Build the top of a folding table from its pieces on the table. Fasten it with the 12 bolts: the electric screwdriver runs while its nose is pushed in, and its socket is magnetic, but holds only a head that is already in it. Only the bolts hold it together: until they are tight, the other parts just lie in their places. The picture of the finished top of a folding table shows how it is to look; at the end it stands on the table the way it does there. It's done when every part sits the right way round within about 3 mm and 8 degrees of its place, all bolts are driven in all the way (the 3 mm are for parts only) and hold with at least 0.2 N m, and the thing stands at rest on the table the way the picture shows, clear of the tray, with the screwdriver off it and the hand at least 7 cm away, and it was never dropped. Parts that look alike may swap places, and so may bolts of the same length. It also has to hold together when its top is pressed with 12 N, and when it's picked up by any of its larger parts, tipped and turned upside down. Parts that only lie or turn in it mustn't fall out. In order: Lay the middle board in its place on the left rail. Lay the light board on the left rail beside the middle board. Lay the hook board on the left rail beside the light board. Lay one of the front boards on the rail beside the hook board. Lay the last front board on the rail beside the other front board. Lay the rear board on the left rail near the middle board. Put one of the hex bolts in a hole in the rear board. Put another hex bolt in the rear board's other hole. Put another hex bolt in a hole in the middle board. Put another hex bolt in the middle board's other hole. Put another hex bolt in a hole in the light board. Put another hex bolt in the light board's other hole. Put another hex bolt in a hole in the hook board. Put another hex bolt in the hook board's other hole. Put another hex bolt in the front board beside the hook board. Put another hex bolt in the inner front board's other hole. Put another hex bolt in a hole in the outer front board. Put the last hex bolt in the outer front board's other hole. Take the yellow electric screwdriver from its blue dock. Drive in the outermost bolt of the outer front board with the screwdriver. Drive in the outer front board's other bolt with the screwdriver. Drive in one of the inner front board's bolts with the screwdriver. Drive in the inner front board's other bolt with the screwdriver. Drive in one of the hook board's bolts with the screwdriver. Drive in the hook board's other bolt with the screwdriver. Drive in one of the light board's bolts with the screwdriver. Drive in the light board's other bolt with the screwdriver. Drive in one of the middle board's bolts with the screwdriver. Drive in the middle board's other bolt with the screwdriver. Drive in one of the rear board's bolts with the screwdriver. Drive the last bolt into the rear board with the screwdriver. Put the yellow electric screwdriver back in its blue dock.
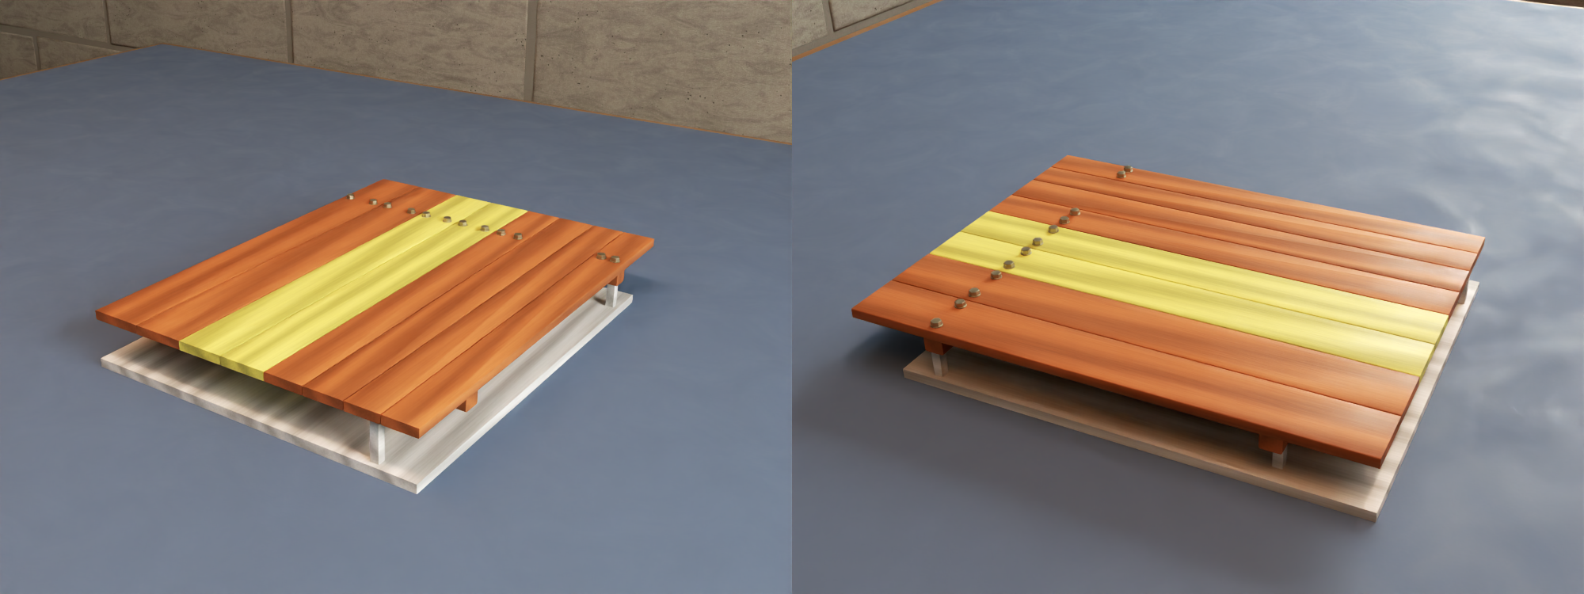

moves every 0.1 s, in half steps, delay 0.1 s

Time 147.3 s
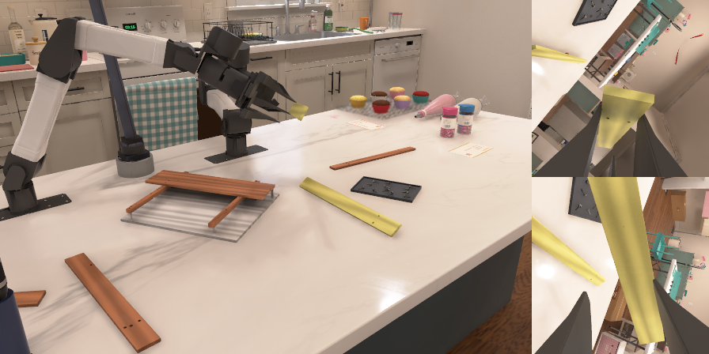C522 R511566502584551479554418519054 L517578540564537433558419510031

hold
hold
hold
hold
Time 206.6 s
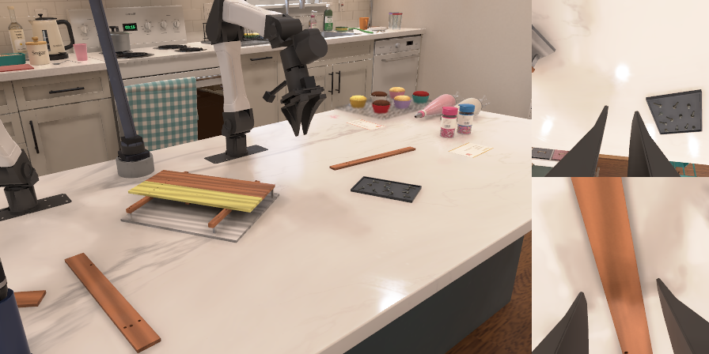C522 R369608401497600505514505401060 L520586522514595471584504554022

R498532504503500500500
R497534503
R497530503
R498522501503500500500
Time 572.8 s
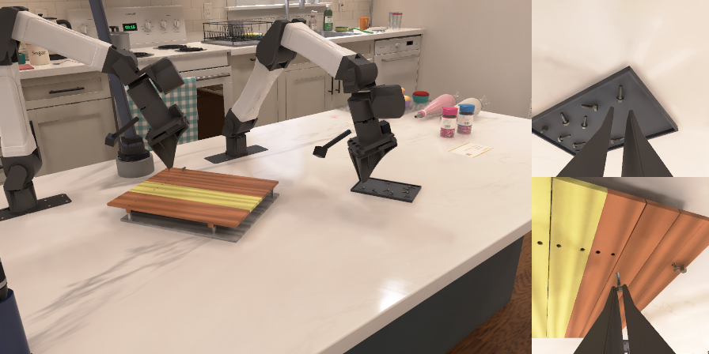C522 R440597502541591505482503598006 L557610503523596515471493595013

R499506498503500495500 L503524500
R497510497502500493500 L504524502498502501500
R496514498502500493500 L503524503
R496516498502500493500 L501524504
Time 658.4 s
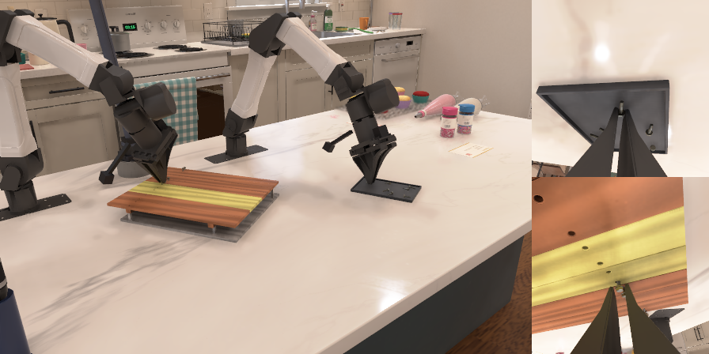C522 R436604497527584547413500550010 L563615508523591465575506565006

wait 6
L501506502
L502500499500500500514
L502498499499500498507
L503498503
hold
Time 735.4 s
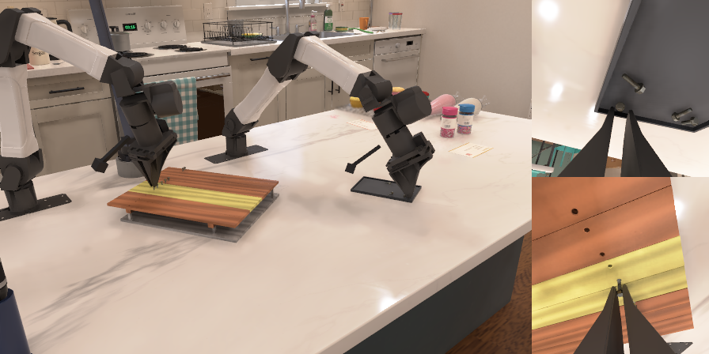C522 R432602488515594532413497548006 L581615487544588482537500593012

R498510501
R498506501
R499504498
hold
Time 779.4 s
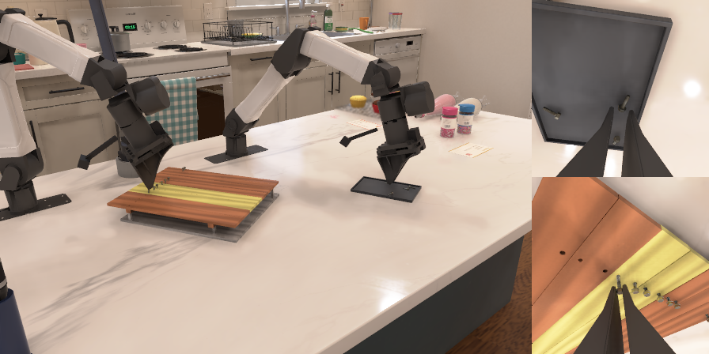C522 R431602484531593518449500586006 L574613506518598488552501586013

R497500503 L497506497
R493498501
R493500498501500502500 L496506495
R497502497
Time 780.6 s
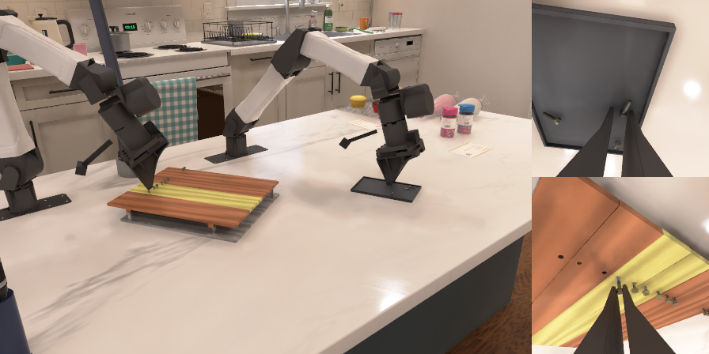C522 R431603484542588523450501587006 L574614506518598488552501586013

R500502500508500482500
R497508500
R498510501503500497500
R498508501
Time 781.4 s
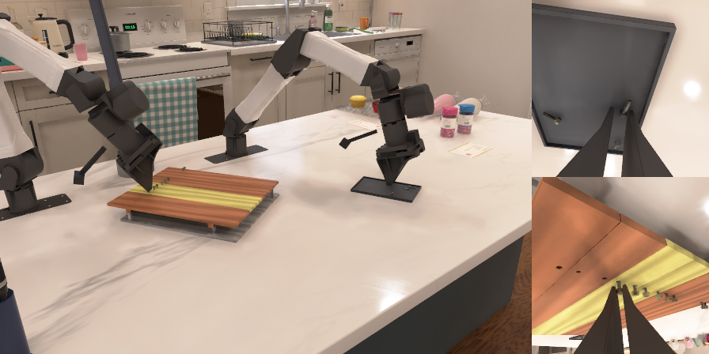C522 R431604484548584526450502587006 L574614506518598488552501586013

hold
hold
hold
hold
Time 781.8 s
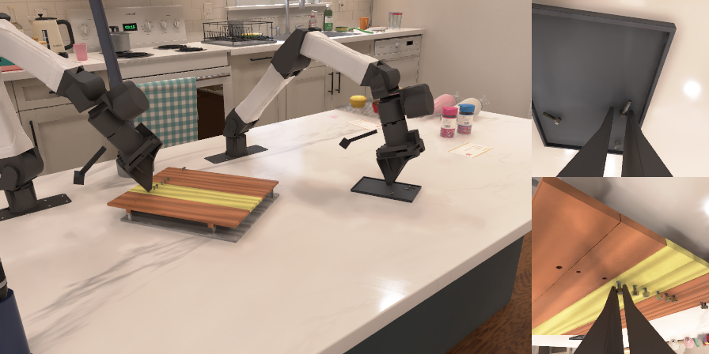C522 R431604484548584526450502587006 L574614506518598488552501586013

hold
hold
hold
hold
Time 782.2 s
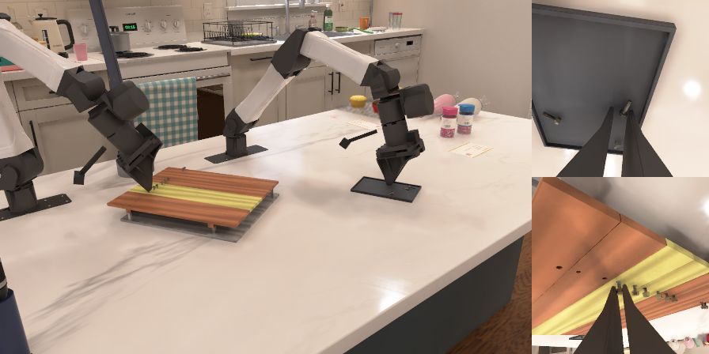C522 R431604484548584526450502587006 L574614506518598488552501586013

hold
hold
hold
R500500500 L496508498
R501498502502500499514 L496508501501500502497
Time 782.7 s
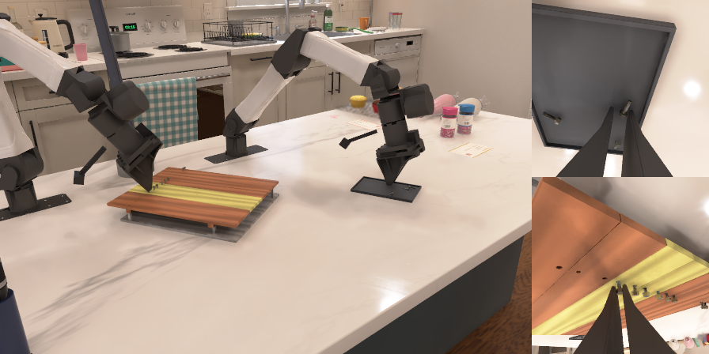C522 R431604484548584526450502587006 L574614506518598488552501586013

R501498502500500497504 L496508501
R502498499 L494510500501500502497
hold
R500498500500500500500
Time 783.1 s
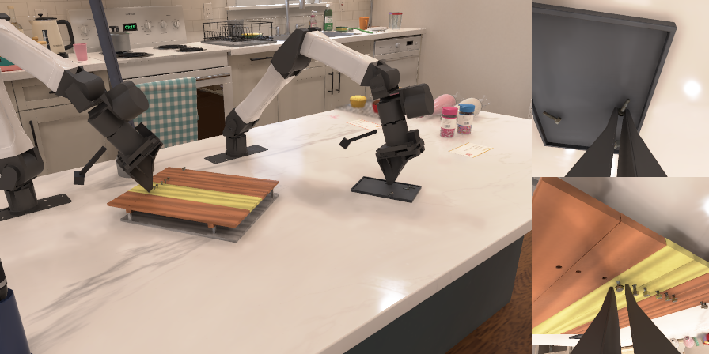C522 R431604484549584526450502587010 L574614507518598488552501586006

hold
L496510501503500503497
hold
hold
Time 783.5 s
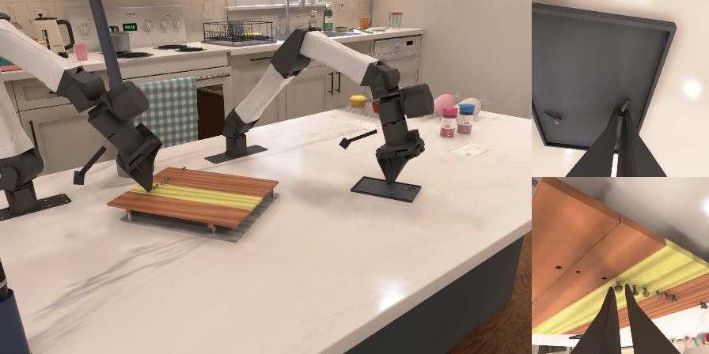C522 R431604484548584526450502587010 L574614506518598488552501585006

L496508501501500502507
hold
hold
hold
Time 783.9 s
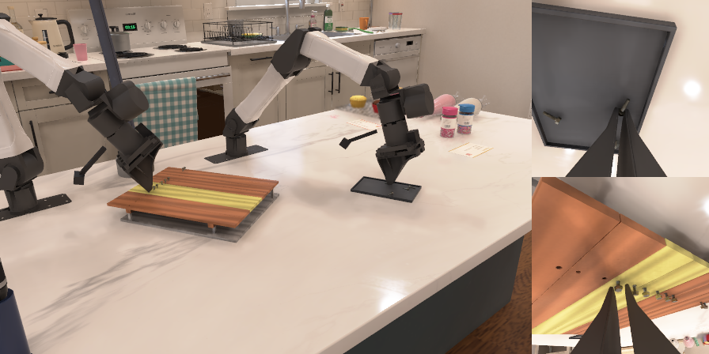C522 R431604484548584526450502587010 L574614506518598488552501585006

hold
hold
hold
hold
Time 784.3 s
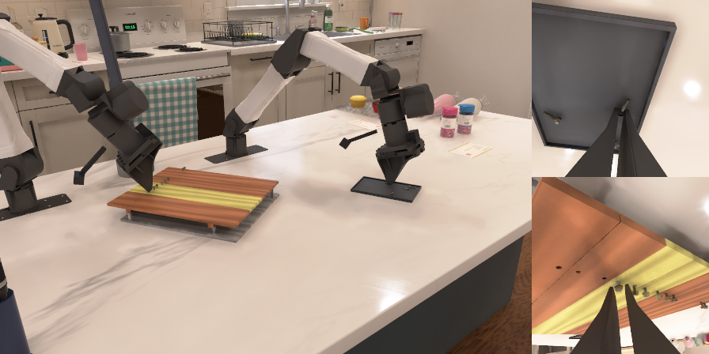C522 R431604484548584526450502587010 L574614506518598488552501586006

L496508501
L497500500
L497490500500500500500
L494484500
L487484500
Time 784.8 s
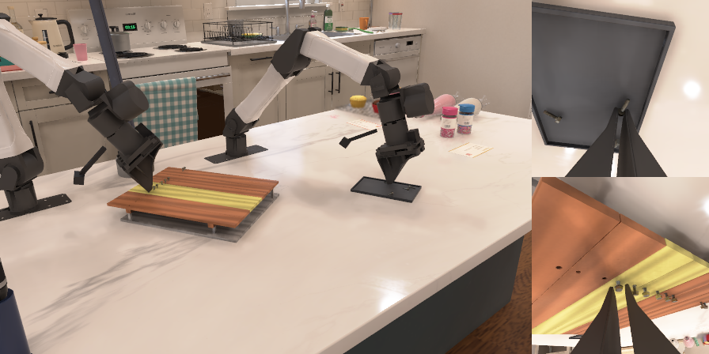C522 R431604484548584526450502587010 L574613506518598488552501586006

L483480499502498499500
L477480498500496497500
L469484500499496496500
L460494505499496498500
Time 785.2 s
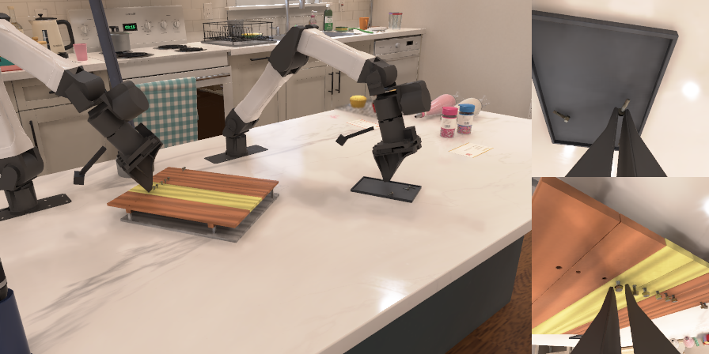C522 R431604484548584526450502587010 L570611506519598488551500586006

L463508506501496502500
L471514506501496502500
L481512506
L493508504502498499500
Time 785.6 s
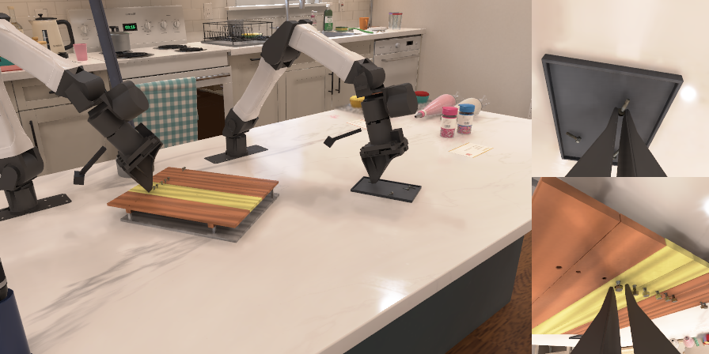C522 R431604484548584526450502587010 L564613507518598489549501587006

L498510501
L500510500
L497510500501500502500
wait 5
L497508500
L499502498500500500500
L499500498500500500515
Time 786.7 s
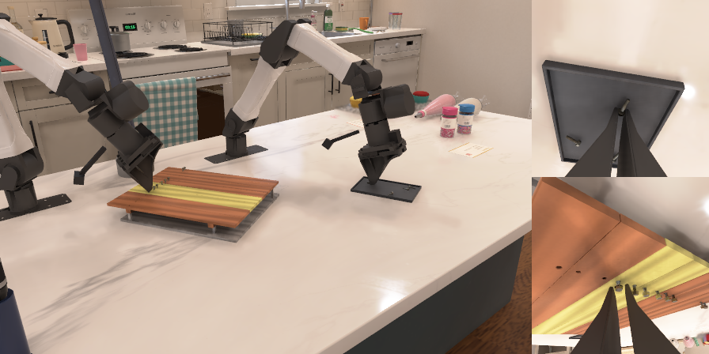C522 R431604484548584526450502587010 L563614508519598489548500588006

L499500498500500500507
hold
hold
L497500497
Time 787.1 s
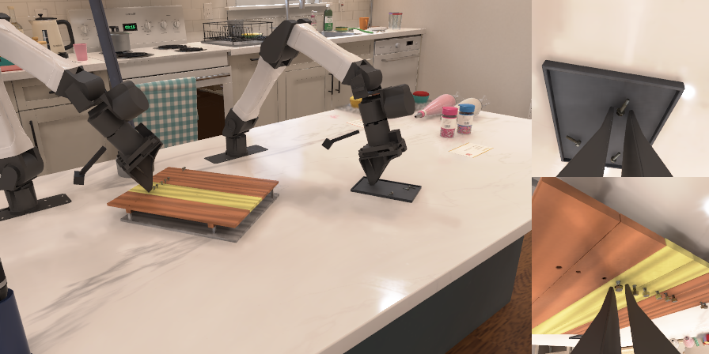C522 R431604484548584526450502587010 L563614508519598489548500588013

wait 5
L499494498
L499490498
L497488503504504505500
L495488504506510510500
L493486504509514513500
L489486509509516516500
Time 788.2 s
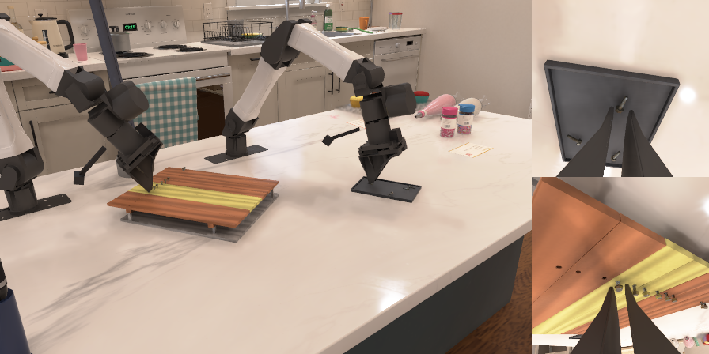C522 R431604484548584526450502587010 L563612509514599492552500586013

L488492513510518518500
L489496512509516516500
L494498508505512512500
L498498504502506506500
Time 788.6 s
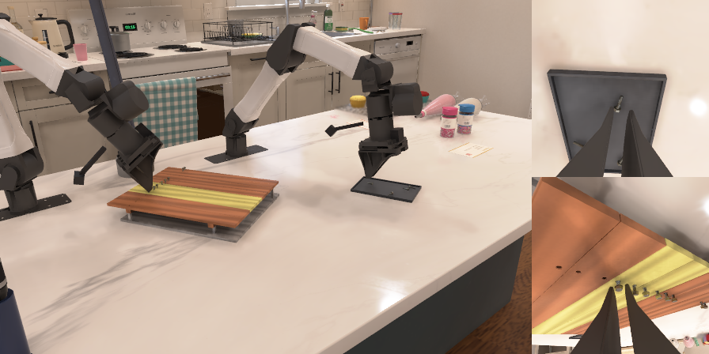C522 R431604484548584526450502587010 L561610511504600497560500580013

L500500503501504504500
L501504502
hold
L500504500500500500500
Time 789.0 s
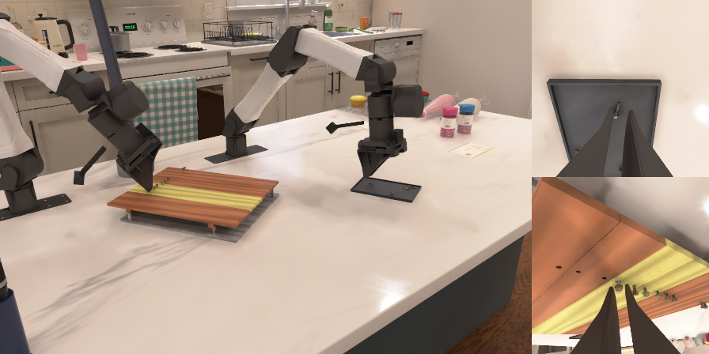C522 R431604484548584526450502587010 L560609511500600498562501578013

hold
hold
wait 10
L498500494499506498500
L495502491497510497500
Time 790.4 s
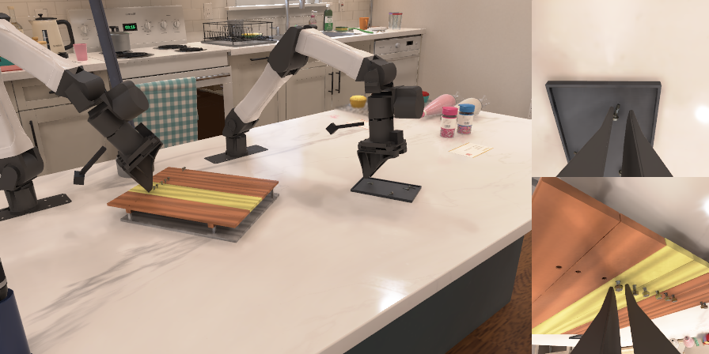C522 R431604484548584526450502587010 L560610511501600498563501578013

L496508493497510500500
L498510494497510500500
R502498499 L499510496497508500500
L499514496498506501500
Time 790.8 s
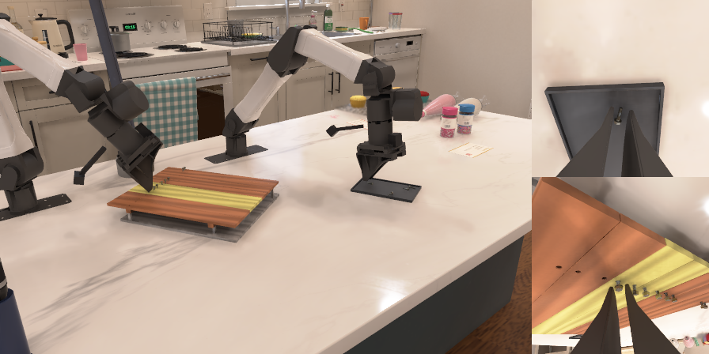C522 R431604484548584526450502587010 L560612510501600497568502574013

L499512496
L497512497
hold
L496508498501502502500
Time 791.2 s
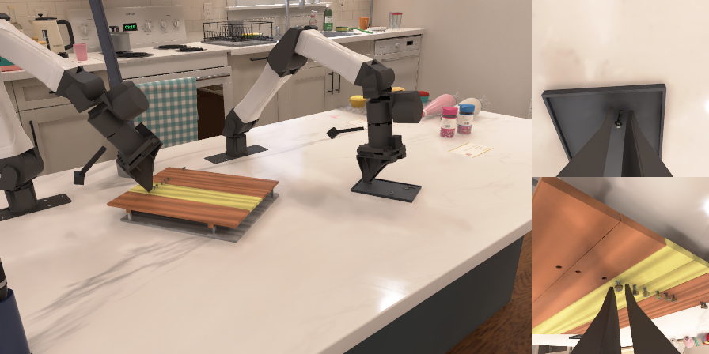C522 R431604484548584526450502587010 L560613510501600496568502573013

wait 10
L500502503501500502500
L501502507501498502500
L500504506503498503500
L501508507
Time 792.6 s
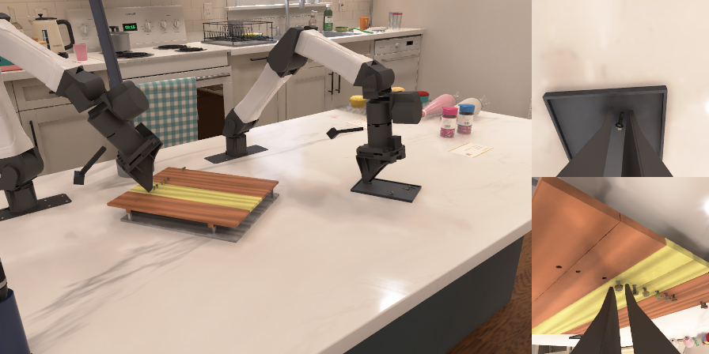C522 R431604484548584526450502587010 L560613511501600497568502573013

L501512504
L501512504503498500500
L501516504
hold
L501516507
hold
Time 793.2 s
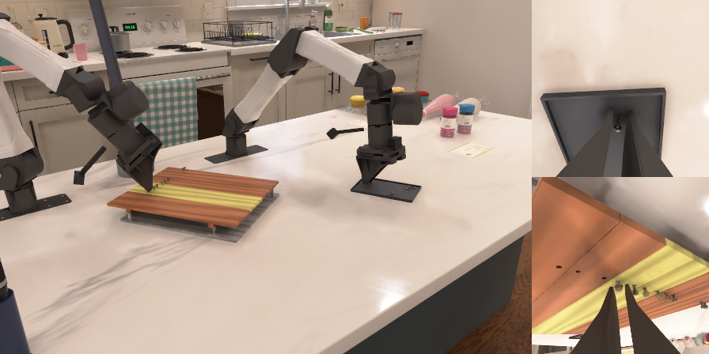C522 R431604484548584526450502587010 L560613511500600497567502574013

hold
hold
L501518504
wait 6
L501516504
L500510503501500502500
L498506501500500500497
hold
L498506504501500502497
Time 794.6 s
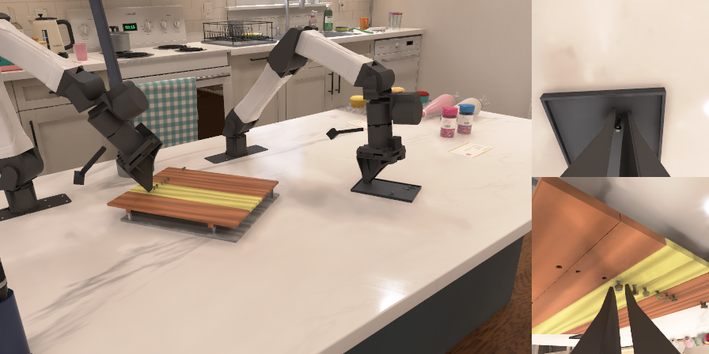C522 R431604484548584526450502587010 L560613511501600497568502574010

L498506504
L498506504501498502497
hold
L500506503501500502500
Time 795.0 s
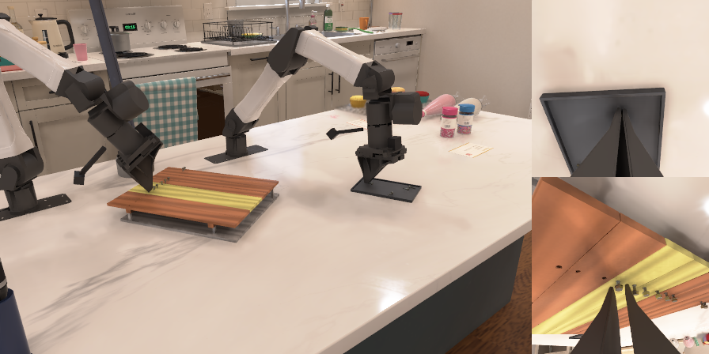C522 R431604484548584526450502587010 L560613511501600497567501574002

hold
hold
L497504500501500502507
hold
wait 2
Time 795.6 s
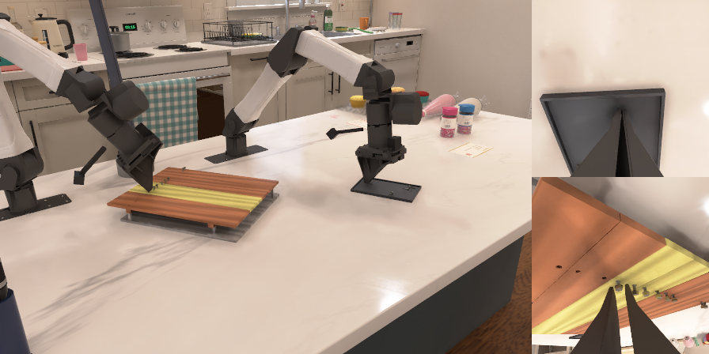C522 R431604484548584526450502587010 L560613511501600498568501574002

hold
L498506501
hold
hold
L498506501
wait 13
R500500500 L500510503
R497502497501500502500 L501514504
R497504497 L500516503
L501514502
L500504500
R499502498 L500490497500500500500
R501494502 L497478497497502500500
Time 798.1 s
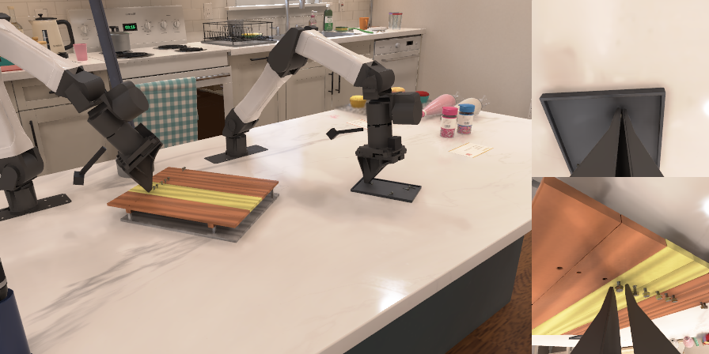C522 R431604484548584526450502587010 L560613511501600497568501574002

R505482506500498497500 L488470495494506500500
R516474507502494496500 L477458486489512499500
R532468512506488495540 L466448476480516499500
R554460520510482494540 L449442468470526499500
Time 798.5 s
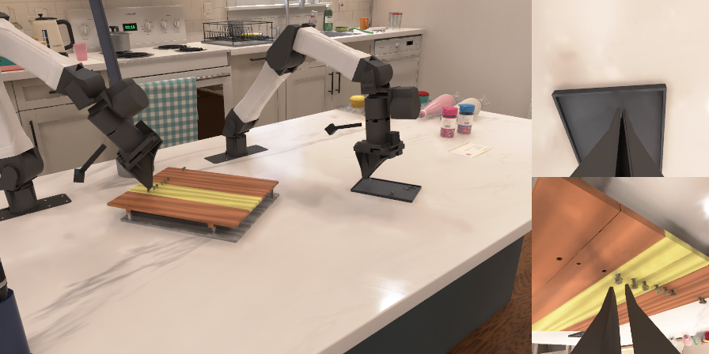C522 R432602485548583527449502586010 L558609510500600494570504571002

R574456528516476491540 L426440466460536500500
R590456528518472487536 L406446470457542500500
R599462523521470485500 L393450476455546499500
R600464522523470483500 L389456485456546498500
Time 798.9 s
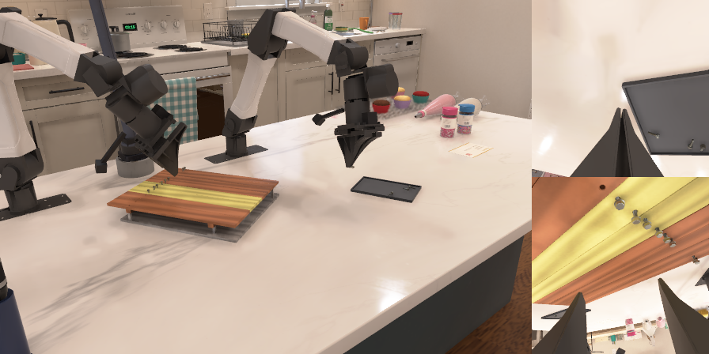C522 R446593489549577542437498577070 L545598503498595469584518551002

R606464525524468482500 L383458493455548497500
R609466525523468478500 L379464501455548497500
R609470525526466475500 L380474508455546494500
R604478529526466475500 L381484518455546494500
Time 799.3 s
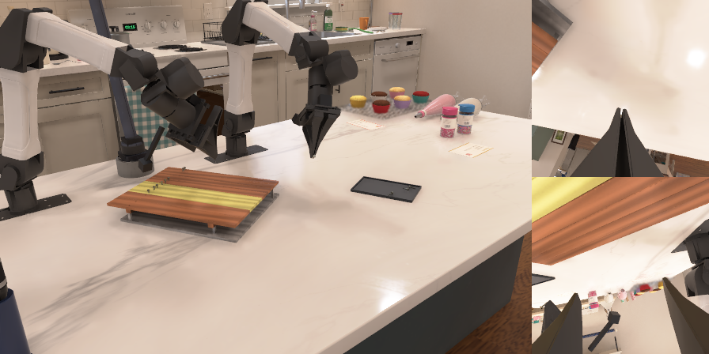C522 R466586494546562563421497561070 L523590500486581444595526514002

R595488534526468475500 L383494529457546492500
R578500533521476479500 L392500534459542493500
R557506530514484485500 L402504534465536493500
R533510527508490493500 L427504526474528494500
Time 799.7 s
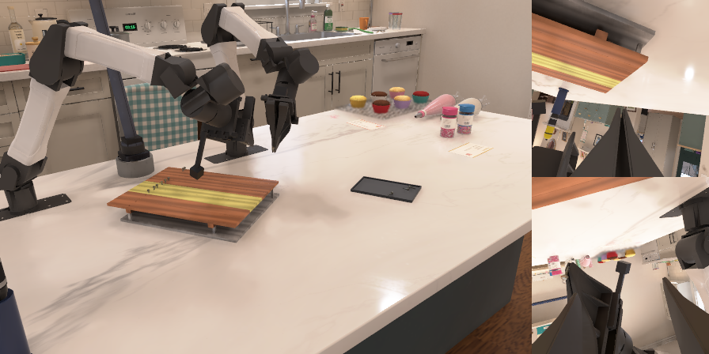C522 R487582501539541582409503542070 L498589506468560427595518474002

R517510520502496496500 L452504518480518496500
R509510511 L474500509487510498500
R505508506
R503504503500500500500
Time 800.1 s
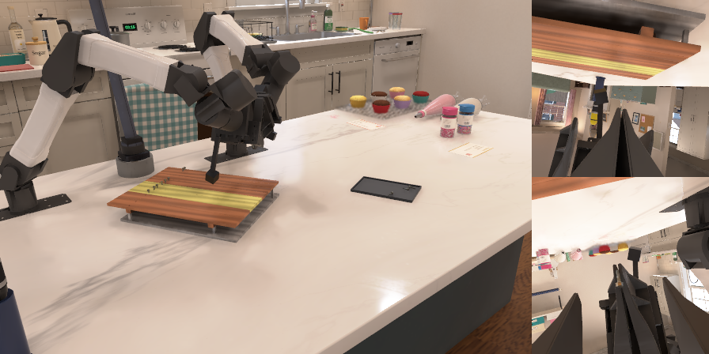C522 R490584504538539584408504540070 L490589509461553424592512461002

L497500500500502500500
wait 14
R501506504
R502506509497498500500
R505506512
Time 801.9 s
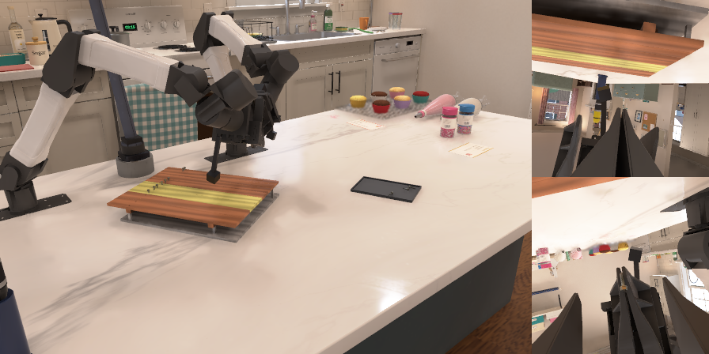C522 R490584505538539584408505539070 L490589509461553424591512461002

R505506512499498498500
R505504509499498498500
hold
hold
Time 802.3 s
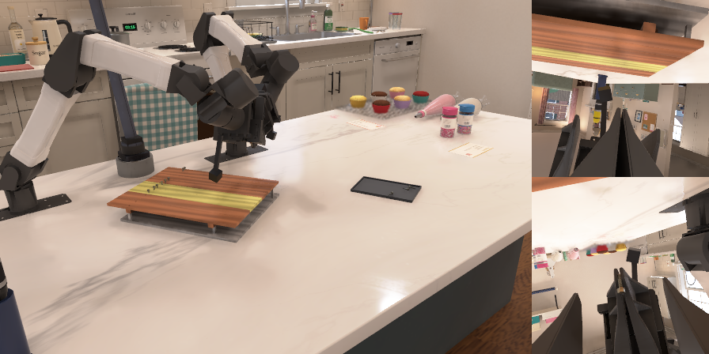C522 R491583507537539584408506538070 L490589509461553424591512461002

R501506502
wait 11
R501504502
R501500502500500500500
R503498503500500500460
R501500504500498500460
R501500502500500500460
R500500506500498500460
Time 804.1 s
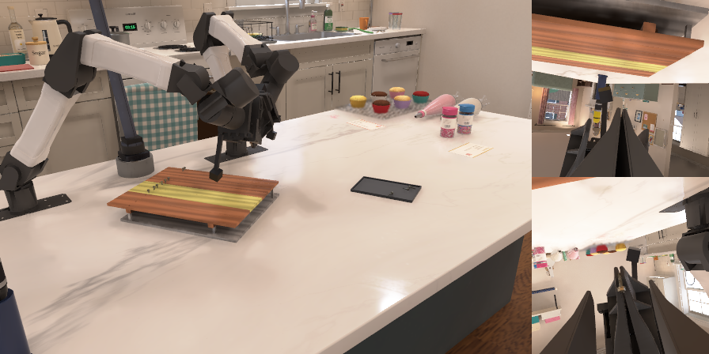C522 R491583506538539584408506538037 L490589509461553424591512461002

R501502502500500500470
hold
hold
hold
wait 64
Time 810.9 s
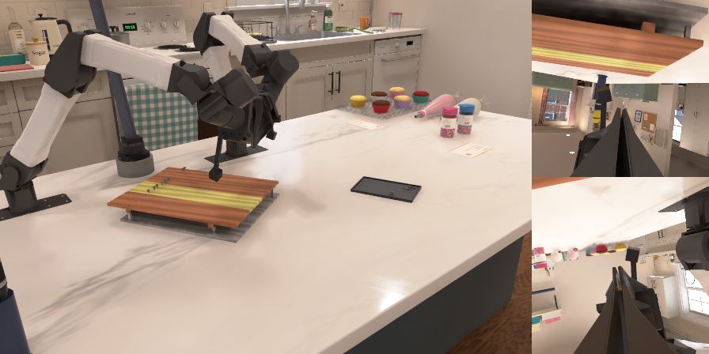C522 R491583507537539584408506538006 L490589509461553424591511461002

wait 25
L497500500500502500515
L497500500500502500510
hold
hold
R500498497 L498496501
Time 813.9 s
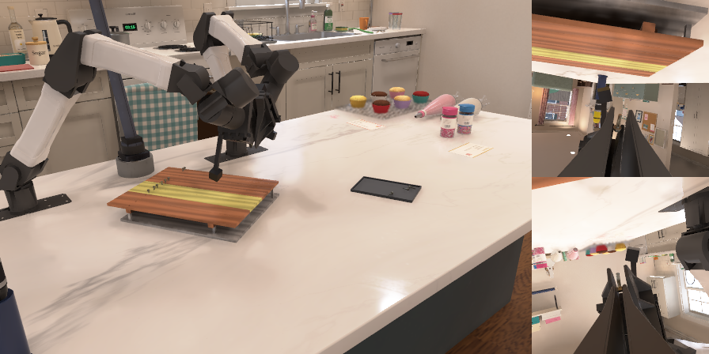C522 R491583507537539584408506538006 L490589509461553424591511461012

R498490489 L502492506498500501500
R487488485497502500500 L511486506501496502500
R471490472490506503500 L530484504507490502500
R450502464482510510500 L551484495511486501500
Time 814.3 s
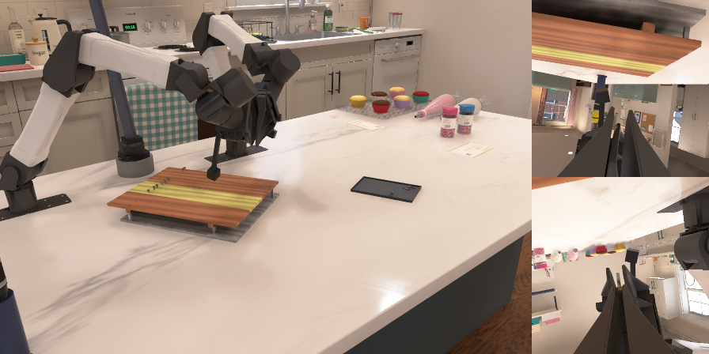C522 R488582504538542582408506540006 L492588510463554424593513464012

R429508458475512514500 L572486486518478503500
R413514457470512518500 L588486477522470505500
R404518456469510519500 L597490469524466503500
R398522455467508520500 L603498467524462503500
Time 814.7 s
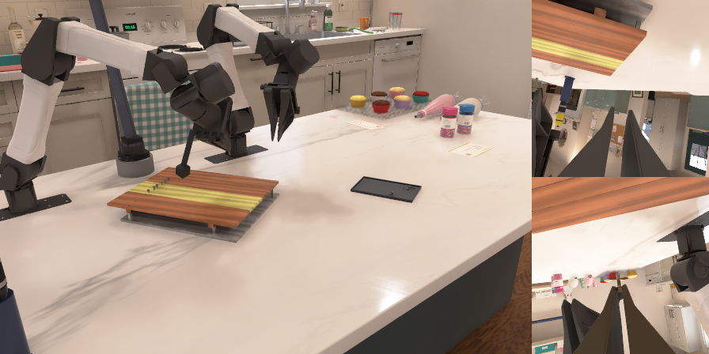C522 R475585496539558572411504545006 L506585506473562426596518481012

R391526456469508522500 L609504464525460505500
R391526459471506522500 L610508469525460505500
R389526463471504522500 L611514473524458503500
R388526467471504522500 L612520477524458503500
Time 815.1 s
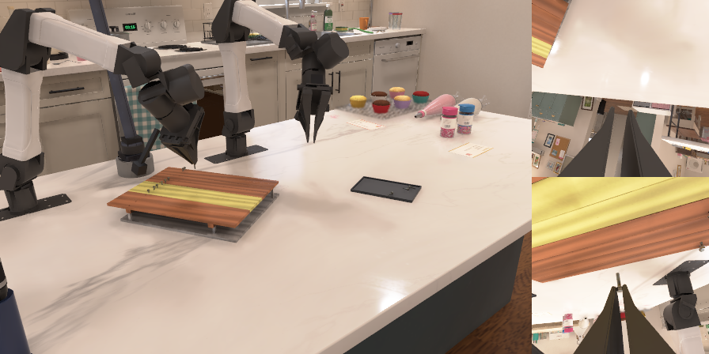C522 R452591487531578554413501549006 L529585499493575434597522514012

R389524472473502521500 L615526480523458502500
R401524474476500518500 L616532482523456502500
R425526477482500513500 L611538489520456501500
R449526483489500509500 L608544494520454501500
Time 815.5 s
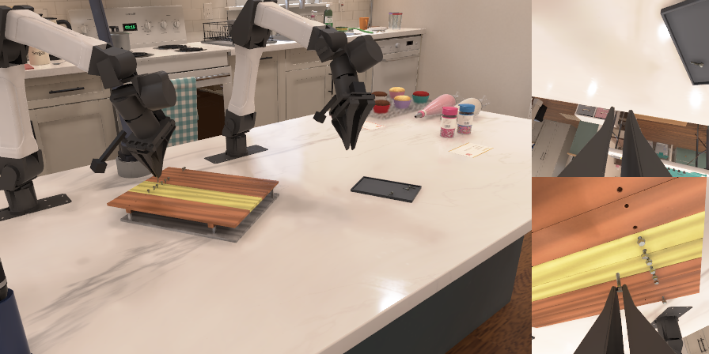C522 R434596482522589540413500549006 L551590495510583446588519544012

R469524492495500507500 L606550501520454501500
R485516497 L602554505518456500500
R493508498498500501500 L597556509517458498500
L586552511514460498500
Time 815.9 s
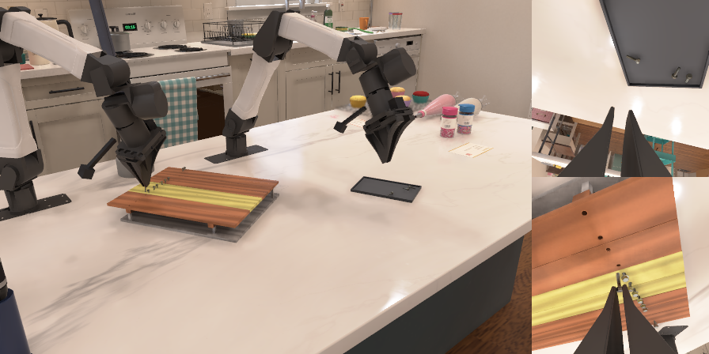C522 R430600482519590538413497549006 L569599496522589460573513568012

L577550510513464497500
R500500497 L563544512509470495500
L551538514509474495500
L542530512506480495500
